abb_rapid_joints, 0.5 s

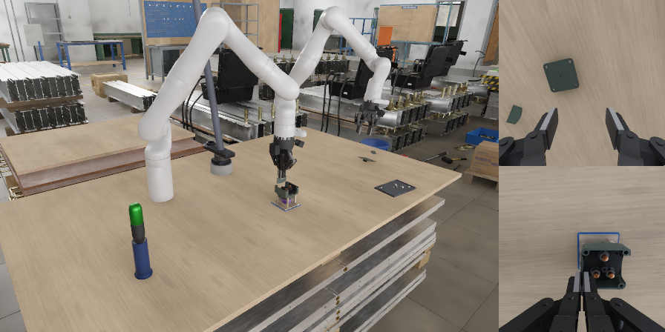R joints 35 35 -19 97 14 50 27, 372 14 120, 0 -1 -100, 100 -5 0, 2. L joints -58 28 -4 102 -5 59 77, 312 632 154, 1 -19 -98, -33 -93 18, 57. Camera 1218 -855 645, -71 59 -38, 64 77 1
T_ROB_R: MoveAbsJ [35.4,35.2,-18.7,97.4,14.1,50.4,26.9], vmax, fine, tool0;
T_ROB_R: g_MoveTo 1.8;
T_ROB_L: MoveAbsJ [-57.9,28.0,-3.8,101.7,-5.5,59.2,76.9], vmax, fine, tool0;
T_ROB_L: g_MoveTo 57.2;

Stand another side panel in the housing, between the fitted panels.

T_ROB_R: MoveAbsJ [35.4,35.1,-18.7,97.4,14.0,50.4,26.9], vmax, fine, tool0;
T_ROB_R: g_MoveTo 0.0;
T_ROB_L: MoveAbsJ [-60.2,30.7,3.7,95.9,-3.6,55.3,68.3], vmax, fine, tool0;
